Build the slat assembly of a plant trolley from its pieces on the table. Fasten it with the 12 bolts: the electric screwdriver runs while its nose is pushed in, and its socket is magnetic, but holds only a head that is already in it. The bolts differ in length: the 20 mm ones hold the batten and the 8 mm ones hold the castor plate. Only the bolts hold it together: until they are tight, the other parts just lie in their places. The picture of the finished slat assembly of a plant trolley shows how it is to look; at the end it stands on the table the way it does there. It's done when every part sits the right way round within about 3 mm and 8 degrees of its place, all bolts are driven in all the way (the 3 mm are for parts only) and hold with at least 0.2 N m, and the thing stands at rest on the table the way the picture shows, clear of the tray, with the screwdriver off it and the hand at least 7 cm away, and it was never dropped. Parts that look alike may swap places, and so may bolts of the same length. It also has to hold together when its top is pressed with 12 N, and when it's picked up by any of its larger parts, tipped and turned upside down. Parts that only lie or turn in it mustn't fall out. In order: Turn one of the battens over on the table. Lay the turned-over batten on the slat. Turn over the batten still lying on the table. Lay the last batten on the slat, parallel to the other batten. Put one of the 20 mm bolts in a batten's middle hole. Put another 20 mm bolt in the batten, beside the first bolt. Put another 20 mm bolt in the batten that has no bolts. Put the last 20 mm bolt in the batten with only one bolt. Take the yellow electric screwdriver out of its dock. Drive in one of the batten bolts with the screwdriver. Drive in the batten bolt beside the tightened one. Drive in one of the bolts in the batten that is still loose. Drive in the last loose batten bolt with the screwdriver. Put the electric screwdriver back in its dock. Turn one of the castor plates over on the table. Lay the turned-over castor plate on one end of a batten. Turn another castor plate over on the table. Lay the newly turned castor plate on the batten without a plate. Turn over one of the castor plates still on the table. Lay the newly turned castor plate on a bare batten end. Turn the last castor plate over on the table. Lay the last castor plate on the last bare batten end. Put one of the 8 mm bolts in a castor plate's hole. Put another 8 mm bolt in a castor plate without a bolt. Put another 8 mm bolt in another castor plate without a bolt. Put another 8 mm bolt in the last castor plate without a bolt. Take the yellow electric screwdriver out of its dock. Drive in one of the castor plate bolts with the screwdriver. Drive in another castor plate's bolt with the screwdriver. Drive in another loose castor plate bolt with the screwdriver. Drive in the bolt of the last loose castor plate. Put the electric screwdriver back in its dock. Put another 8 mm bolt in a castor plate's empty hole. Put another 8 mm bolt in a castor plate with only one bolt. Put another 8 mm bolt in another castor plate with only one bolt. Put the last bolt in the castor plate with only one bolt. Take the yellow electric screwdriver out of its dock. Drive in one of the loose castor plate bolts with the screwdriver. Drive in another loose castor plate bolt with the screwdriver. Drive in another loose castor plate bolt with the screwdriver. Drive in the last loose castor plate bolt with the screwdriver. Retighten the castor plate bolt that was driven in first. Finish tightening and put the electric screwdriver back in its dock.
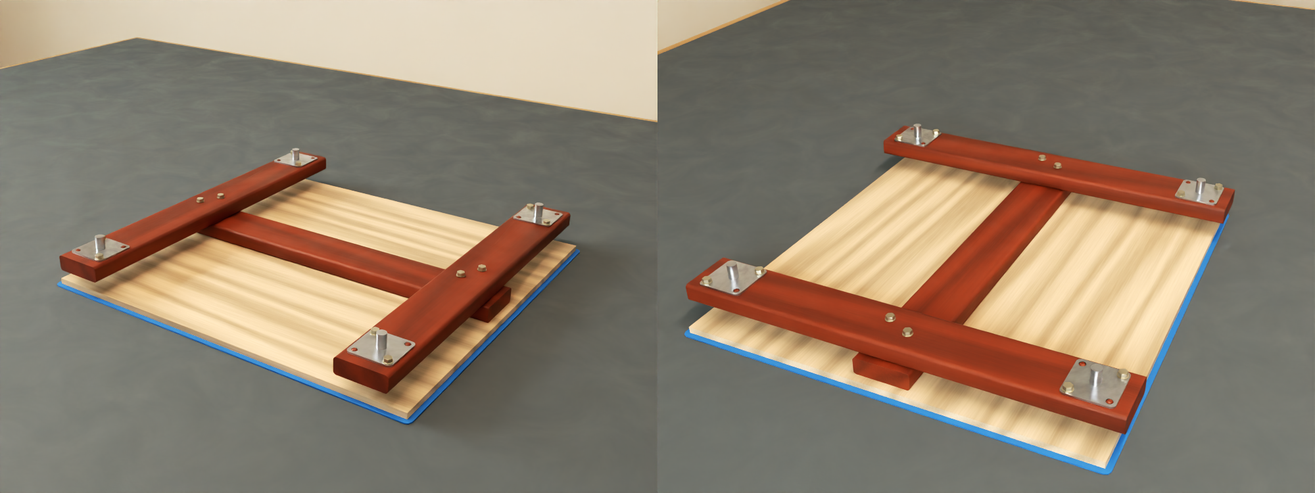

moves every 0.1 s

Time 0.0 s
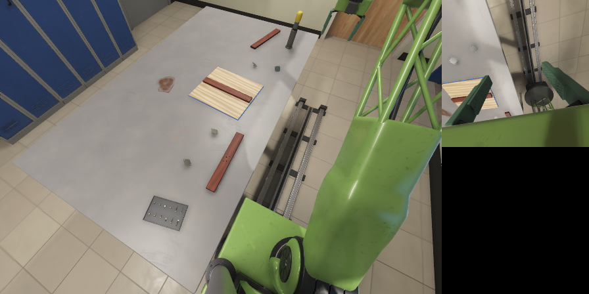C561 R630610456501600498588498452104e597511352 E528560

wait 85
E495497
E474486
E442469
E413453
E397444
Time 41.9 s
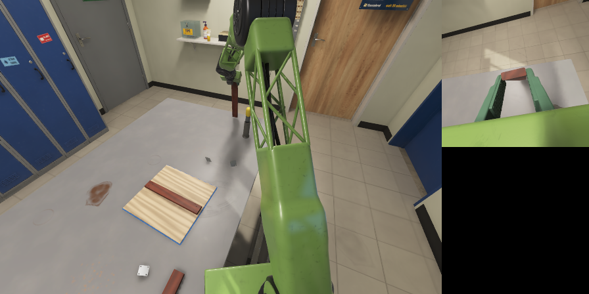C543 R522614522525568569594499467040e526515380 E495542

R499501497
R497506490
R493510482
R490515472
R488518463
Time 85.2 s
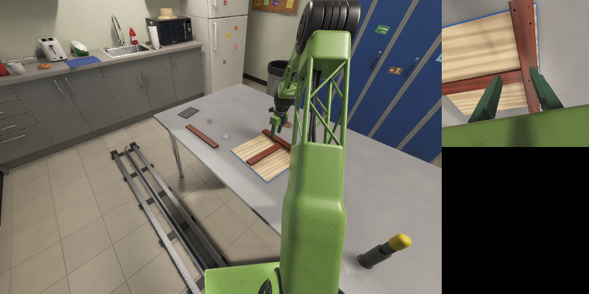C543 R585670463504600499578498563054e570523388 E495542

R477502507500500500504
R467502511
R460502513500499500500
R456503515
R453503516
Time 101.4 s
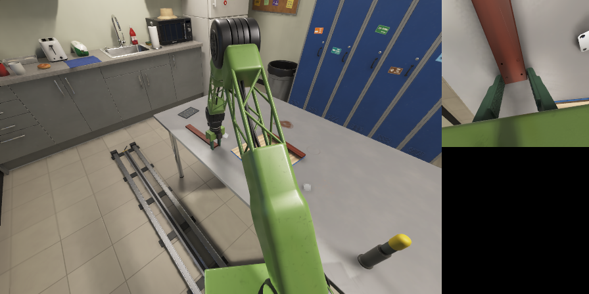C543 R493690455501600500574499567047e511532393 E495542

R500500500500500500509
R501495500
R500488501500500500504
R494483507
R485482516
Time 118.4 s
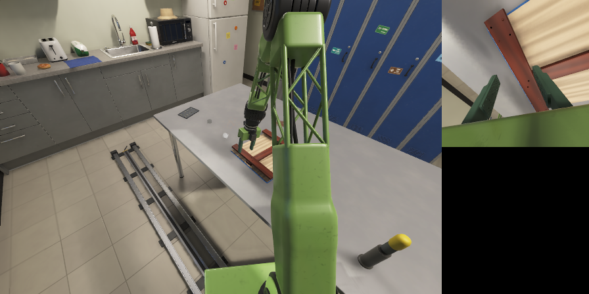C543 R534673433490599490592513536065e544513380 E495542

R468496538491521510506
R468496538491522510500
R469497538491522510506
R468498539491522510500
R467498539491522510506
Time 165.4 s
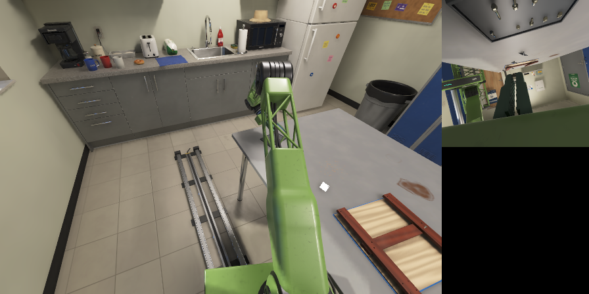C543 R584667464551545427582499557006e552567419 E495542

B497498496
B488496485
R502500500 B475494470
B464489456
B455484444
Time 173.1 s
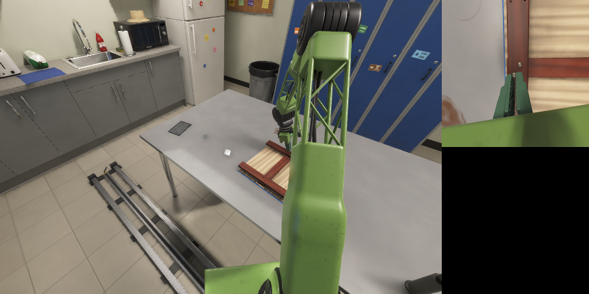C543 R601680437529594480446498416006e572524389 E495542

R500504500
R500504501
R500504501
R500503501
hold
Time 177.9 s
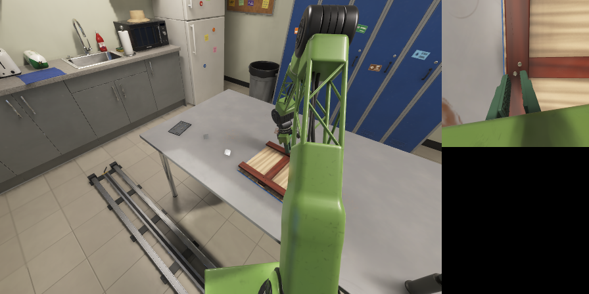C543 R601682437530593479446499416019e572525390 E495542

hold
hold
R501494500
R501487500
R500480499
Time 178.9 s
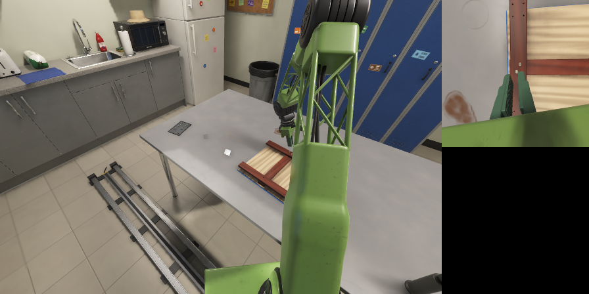C543 R601670437530593480446499416012e570517383 E495542

hold
hold
hold
B501501501
B505505508
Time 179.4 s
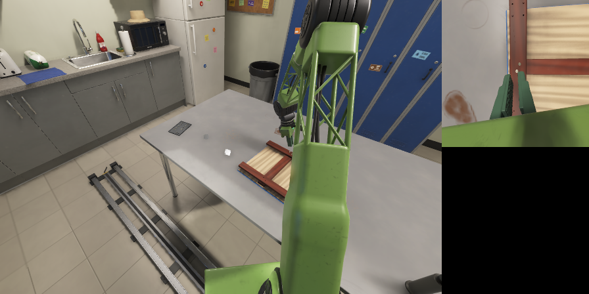C543 R601670437530593480446499416012e570517383 E495542

B512512519
B521520532
R499500501500500500500 B530527543
B537532553
B543535560
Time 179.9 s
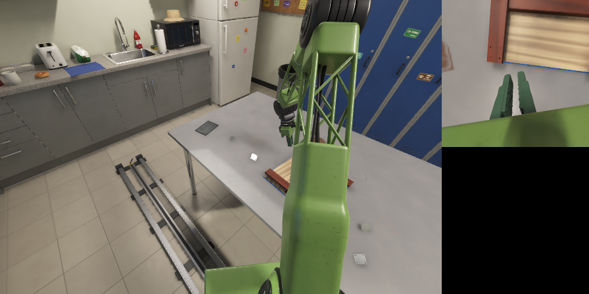C543 R601670437529593480446499416012e575517380 E495542

B548536565
B552535568
B554532568
B554528565
B550522560
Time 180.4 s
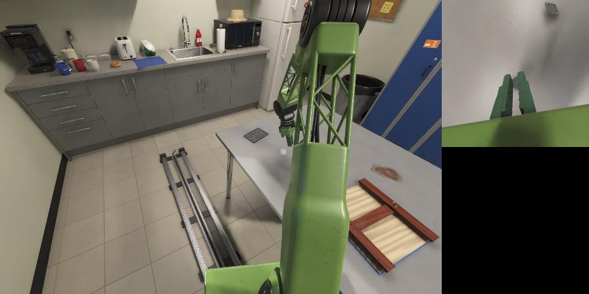C543 R601670437530593479446499416012e575517379 E495542

B544517553
B537513543
B528509532
R501500499 B518505520
B507501508
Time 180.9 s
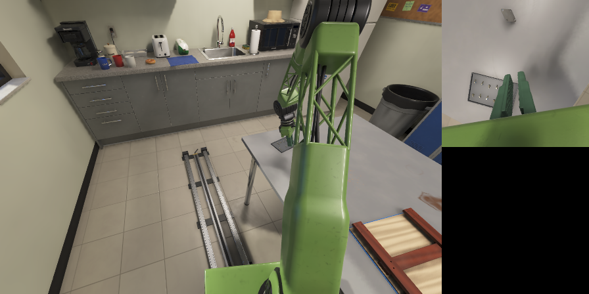C543 R601670437530593479446499416012e570517383 E495542

hold
hold
hold
hold
hold
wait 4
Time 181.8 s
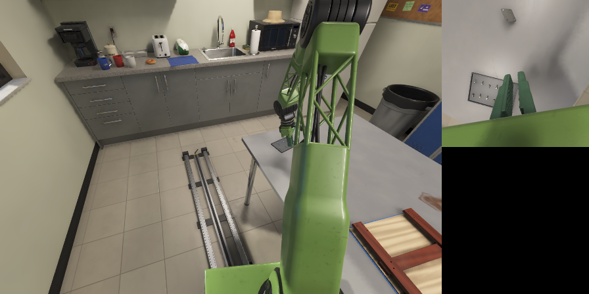C543 R601670437530593480446499416012e570517383 E495542

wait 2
R500500500500500500504
R499500501498497502500
R497501503495492505500
R496502506492487508500
R495502507489483511500
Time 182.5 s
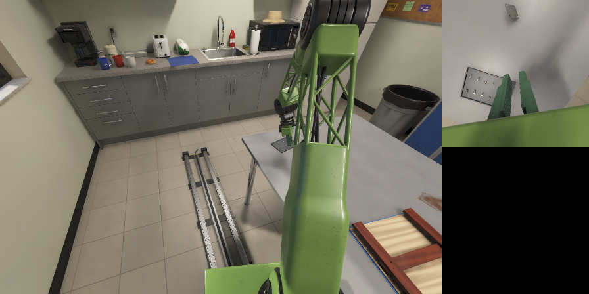C543 R600670438525594476457489411016e571519384 E495542

R495503508487481513500
R495503508487480514503
R495503507487480514500
R495503507486480514504
R495504508486479514500
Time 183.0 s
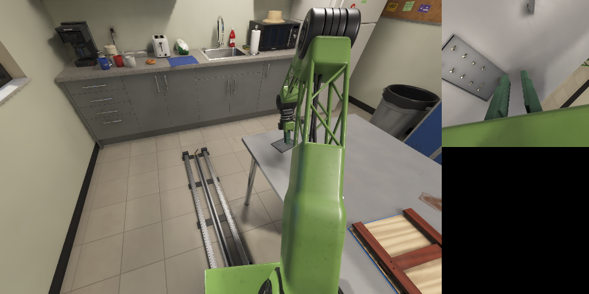C543 R597672443513590459499459409021e574528392 E495542

R495504507487479514500
R495503507487480513500
R496504507486480513504
R497504507486479514500
R497503507486479514503
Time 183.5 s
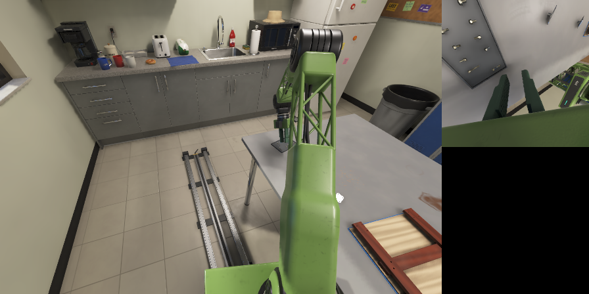C543 R594674447510580441546444431026e574541402 E495542

R497503507487480513500
R497504508487480513500
R498505508486479513500
R499505508486479513500
R499505508486480513500
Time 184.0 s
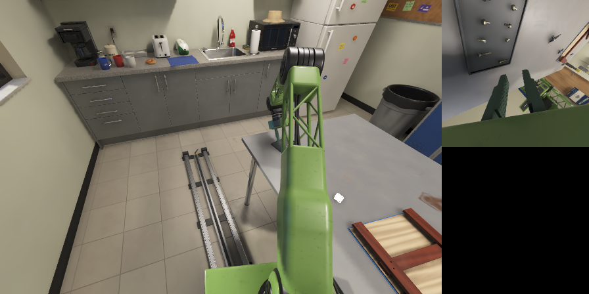C543 R593675451516568429578447467028e571555411 E495542

R499504508486480513505
R499505509487479514500
R499506509487479514500
R499506509487479513497
R500507510487480513500
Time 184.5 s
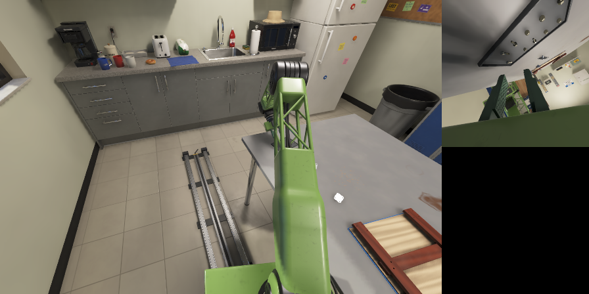C543 R592679456532554422594471518029e565568419 E495542

R500507509487480512500
R500508510487480512500
R500506508489484510500
R501505506493489507500
R500503504496493504500
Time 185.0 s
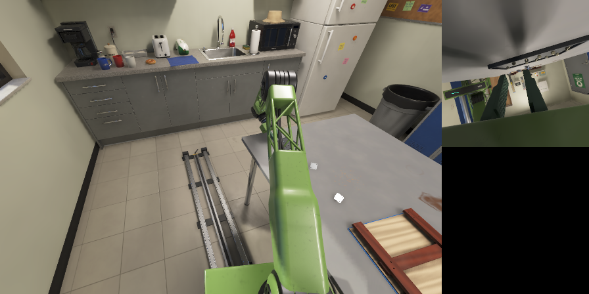C543 R592682461546545424586497551030e559576423 E495542

hold
hold
hold
hold
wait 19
R500500500500500500487
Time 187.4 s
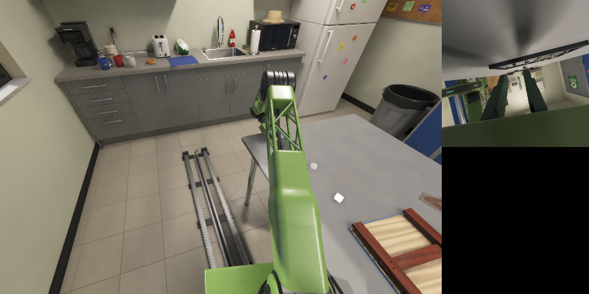C543 R592682461548545424585499553030e559577423 E495542

R502503499
R504506497500499500485
R505507496
R503506497500499500500
R502506499
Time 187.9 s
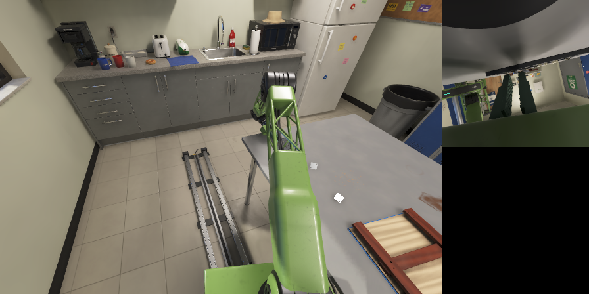C543 R594685460549545425584499554013e559578423 E495542

R500505499
R500504499
R500504499
R501503500
hold
hold
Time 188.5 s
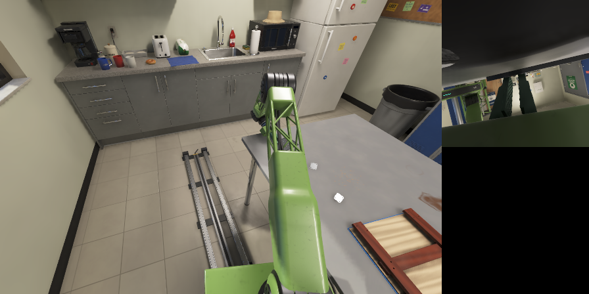C543 R594687460549544425584499554013e559579424 E495542

R500502500
hold
hold
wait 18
R500502500500500500493
R500502500500500500493
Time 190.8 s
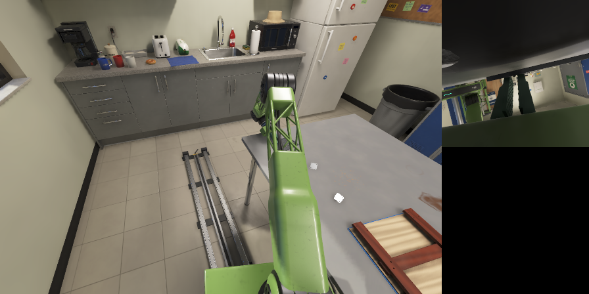C543 R594687460549544425584499554007e559579424 E495542

R500502500501500500489
hold
hold
hold
R500499500
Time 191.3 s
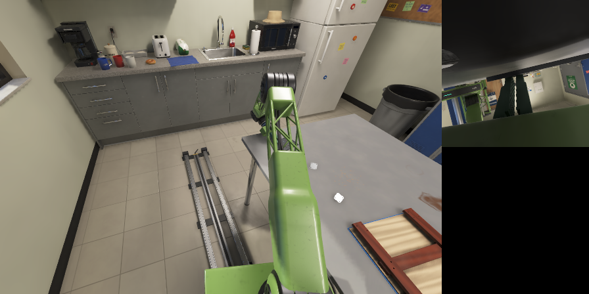C543 R594687460549545425584498554006e559579424 E495542

R500495500
R500490500
R500488500
R500491500
R500495500
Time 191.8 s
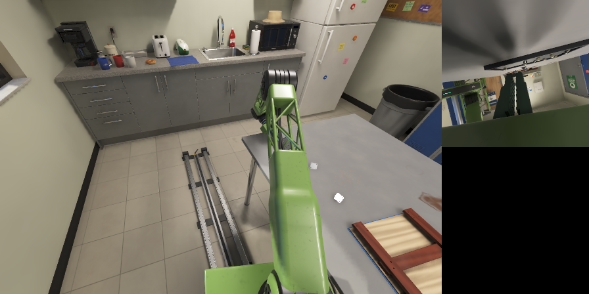C543 R594682460549545425584498554006e559575423 E495542

hold
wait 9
R500499500
R501493500
R501484501
R501476501
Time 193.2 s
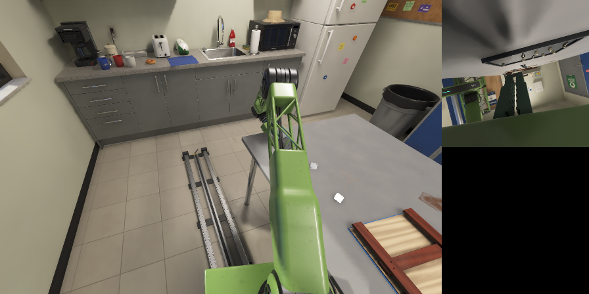C543 R594678460549545425584498554006e559573421 E495542

R500472500
R500474499
R500480499
R501490500499500500500
hold
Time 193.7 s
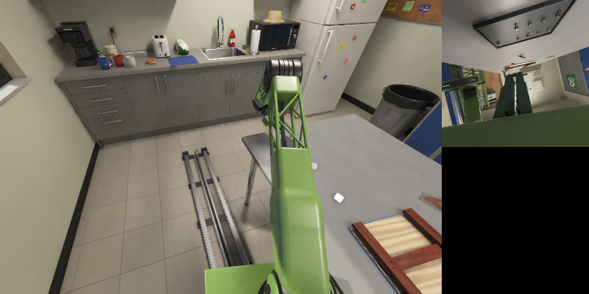C543 R594667460549545425584499554006e559565418 E495542

hold
hold
hold
B498500499
B493499495
B485496490
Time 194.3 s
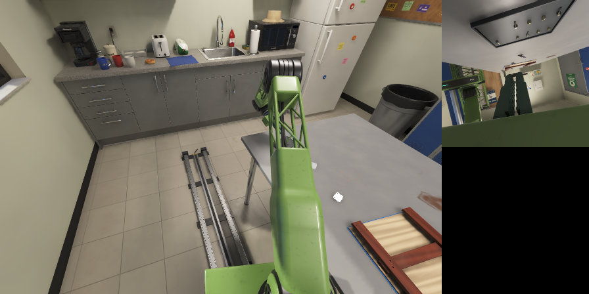C543 R594667459549544425584499554006e559565418 E495542

B477494485
B469493481
B462491476
B456488472
B451485468
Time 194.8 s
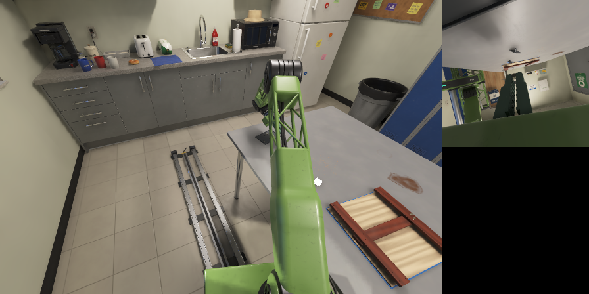C543 R594667459549544425584499554006e563565415 E495542

B446483465
B442480463
B440476461
R500500500 B439474459
B438473459
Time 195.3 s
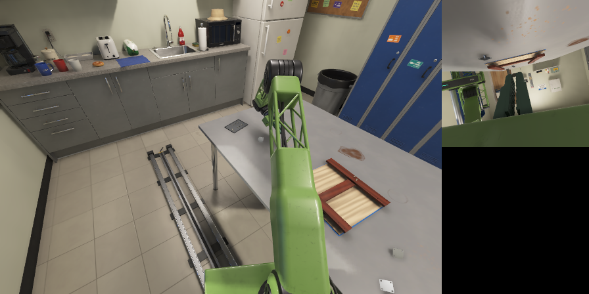C543 R594667459549544425584499554006e564565415 E495542

B439470459
B441468459
B443468460
B447467462
B452467464
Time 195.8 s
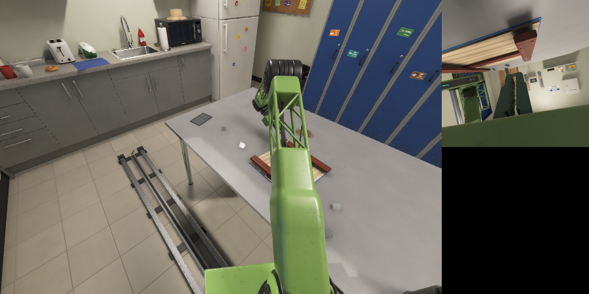C543 R594667460549545425584499554006e564565415 E495542

B457469467
B462472471
B468475475
B474479479
B480483484
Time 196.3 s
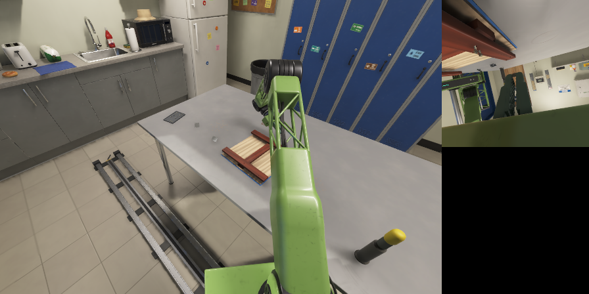C543 R594667459549545425584499554006e559565418 E495542

B487488489
B493493493
hold
hold
hold
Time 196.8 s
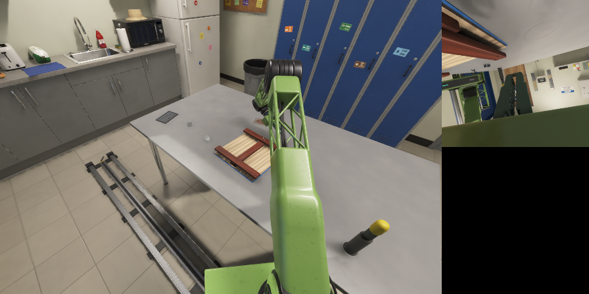C543 R594667460549544425584499554006e559565418 E495542

hold
hold
hold
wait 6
R499500499500499501500
R493498496500496505500
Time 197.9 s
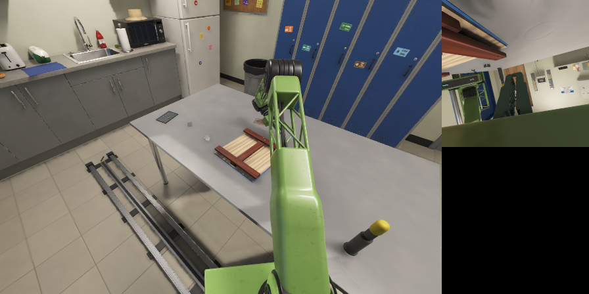C543 R594667459549545425584499555006e559565418 E495542

R487496493501491510500
R480496488502486515500
R475496485503483520500
R471497484503482522500
R470500484502482522500
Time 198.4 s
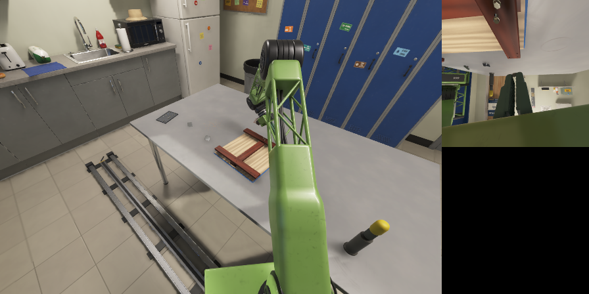C543 R583665452551562441563520575006e551546408 E495542

R469502483502482522500
R469502483503482522500
R468501483503481522500
R468503483502481522500
R467503482502482522500
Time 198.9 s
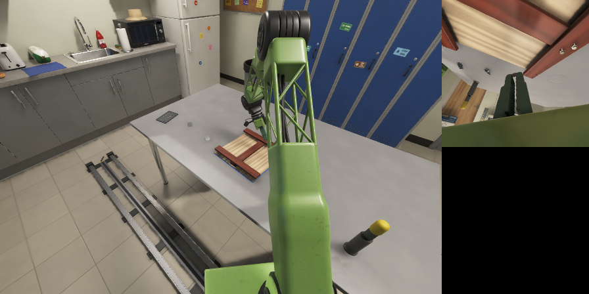C543 R566666442539583460519535592006e544527394 E495542

R466504482502482522500
R466505482502482522500
R466506483502482523500
R466507483502481523500
R467507483502482521500
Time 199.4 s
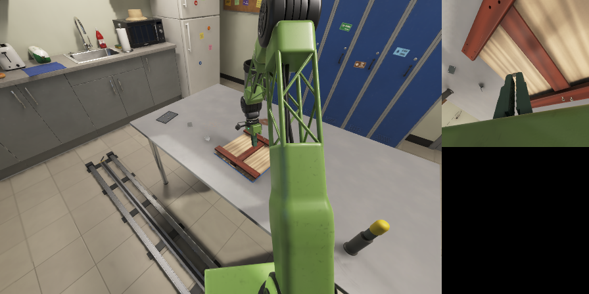C543 R547669432513596473471529591006e542516383 E495542

R473506486502486517500
R479506489501490513500
R482505491500491512500
R483504491501491512500
R484504490501491511500
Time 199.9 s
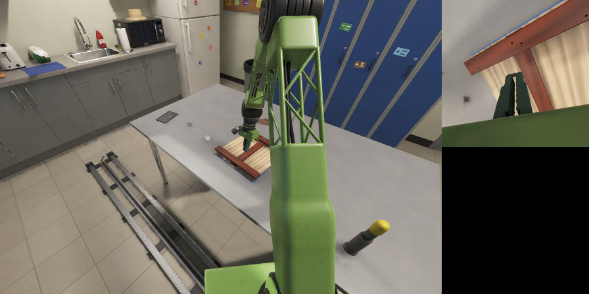C543 R535672425493597476445516582006e542514381 E495542

R483505490501491510500
R483506490501492510500
R484505491501492510500
R485505492500492510500
R486505492500493509500
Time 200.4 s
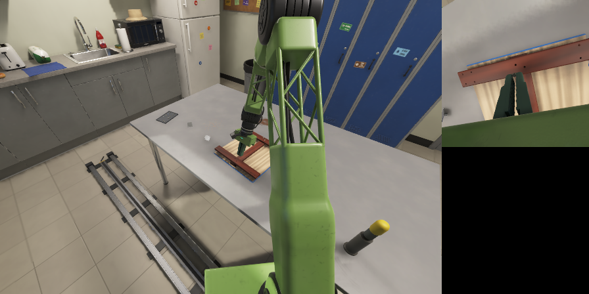C543 R527675420478594475431503572006e542515382 E495542

R492503495500496505500
hold
hold
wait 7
R500501500
R500504500
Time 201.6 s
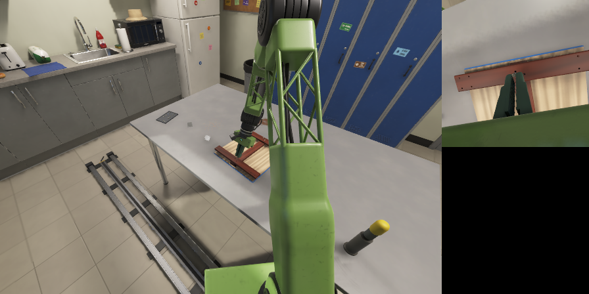C543 R525676419475593475428500569006e542515383 E495542

R500505499
R500505499
R500504499
R500504500
R500504500
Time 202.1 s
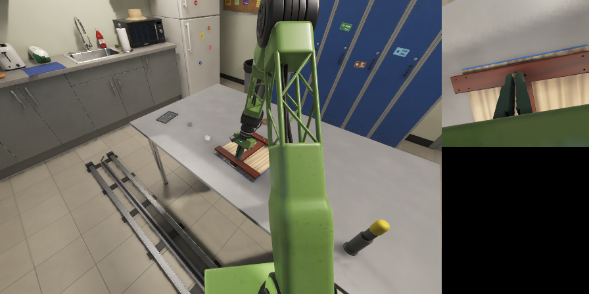C543 R525679418475593475428500569006e542517385 E495542

R500504500
R500503500
R500503500
R500504500
R500505500
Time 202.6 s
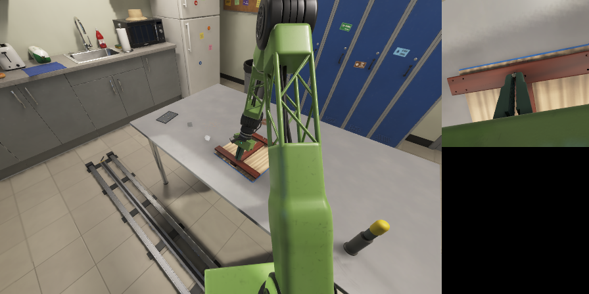C543 R525681418475593475428500569006e542519386 E495542

R500504500
hold
hold
hold
hold
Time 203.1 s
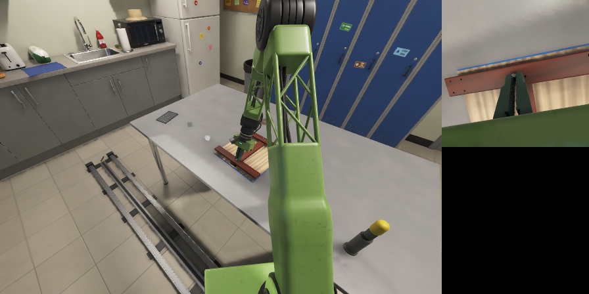C543 R525682418475593475428500569006e542519387 E495542

hold
hold
hold
hold
hold
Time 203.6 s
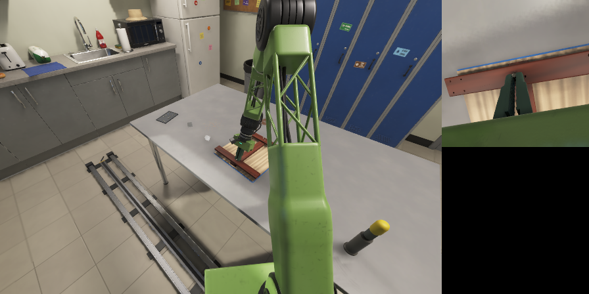C543 R525682418475593475428500569006e542519387 E495542

hold
hold
hold
hold
hold
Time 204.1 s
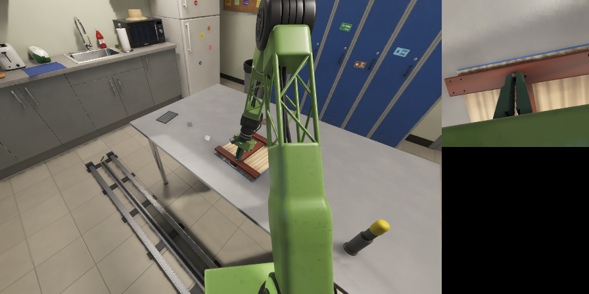C543 R525682418475593475428500569006e542519387 E495542

hold
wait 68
R500500500500500500514
R500500500500500500506
hold
hold
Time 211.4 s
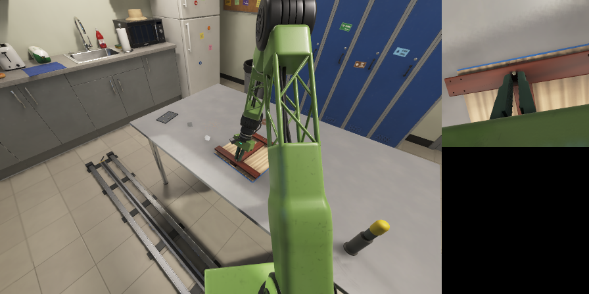C543 R525682418475593475428500569012e542519387 E495542

hold
hold
R500497500
R500491500
R500484500
R500478500
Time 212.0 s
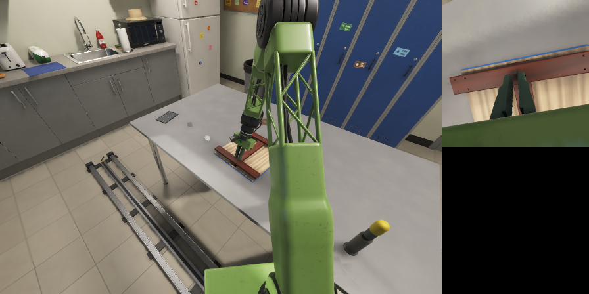C543 R525678418475593475428500569012e542517384 E495542

R500477500
R500482500
R500489500
hold
hold
